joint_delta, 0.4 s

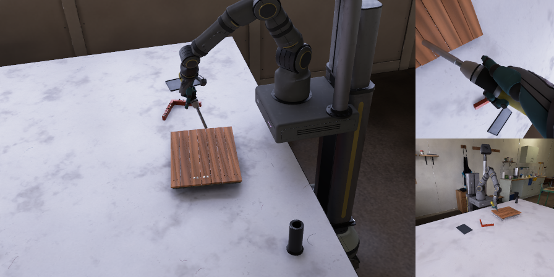R joints -33 24 -39 114 -10 43 -2, 407 -85 894, -57 -36 -74, 82 -15 -55, 0, tips 57 80 65, 18 26 65, 4 24 53. Torso joints 530. Base. Camera 575 1418 1802, -10 -80 -59, -98 18 -6

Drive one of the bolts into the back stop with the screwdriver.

R868558617419741491153500t497501501i500500493m500503496
